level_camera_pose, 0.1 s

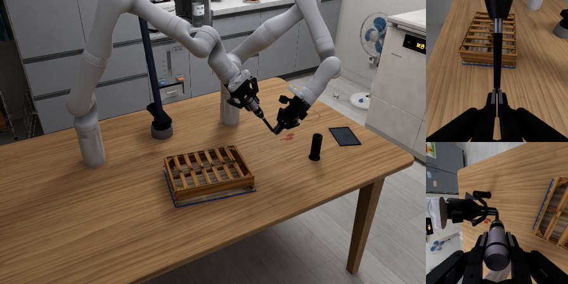R 132 664 1280, 54 82 20, -71 57 -41, 31. L 251 804 1325, -65 72 -26, -37 0 93, 2. Camera 955, -1 55 84, 100 1 0
R533666570554582520429557459031 L563701581435572474463500593002

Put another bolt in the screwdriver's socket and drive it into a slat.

R533666570554582521423558474021 L563701581435572474463500593000
